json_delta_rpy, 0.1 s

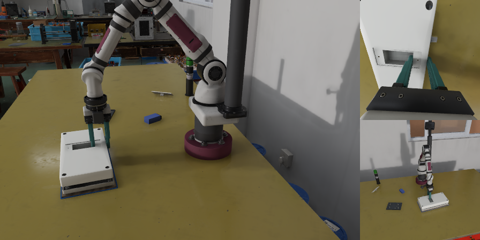R 372 -6 814, 1 0 -100, -99 -10 -1, 35. Camera 314 918 1303, -20 -89 -41, -97 22 0

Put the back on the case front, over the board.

{"arm": {"position": {"x": 0.4, "y": 0.2, "z": -2.3}, "grip": 0.00}}
